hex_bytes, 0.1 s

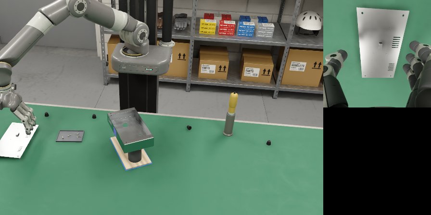R -614 949 1235, -1 100 -1, 100 1 -5, 134, tips 0 -80 175, 30 78 178, 0 78 178, -30 78 178. Base. Camera 1031, 2 56 83, 100 -3 0

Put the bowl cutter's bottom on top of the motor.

80680980F8008008001CE800800800800800800800800800800800800800800800
